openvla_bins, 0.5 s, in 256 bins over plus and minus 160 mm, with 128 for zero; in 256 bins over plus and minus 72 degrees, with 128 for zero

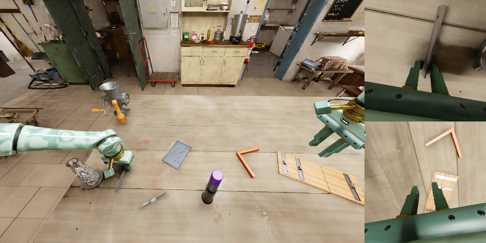R 407 78 359, 0 73 68, 2 -68 73, 28. L -272 224 583, 0 73 68, -100 -6 7, 22. Base. Camera 1333, 0 -73 -68

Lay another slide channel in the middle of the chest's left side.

128 128 128 128 128 128 64 128 128 128 128 128 128 1 128 128 128
